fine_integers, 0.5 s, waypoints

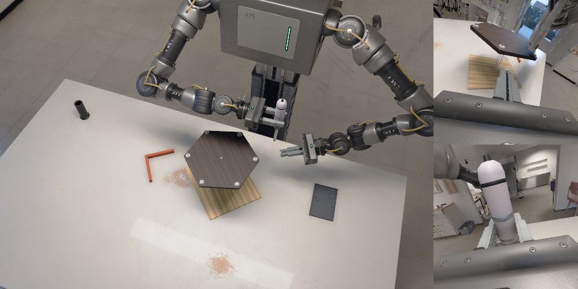R 335 142 381, -9 100 0, 100 9 1, 34. L 343 173 194, 42 -88 -22, -87 -46 16, 2. Base. Camera 1138 277 1402, -50 -24 -83, -40 92 -3
33505,14240,38134,-11381,-12581,-11453,3401,34252,17287,19447,17801,-9188,12733,189,0,0,0

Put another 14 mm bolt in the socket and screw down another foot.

33508,14236,38192,-11377,-12573,-11457,0,33389,14090,21901,16620,-10384,14196,369,-3,5,2
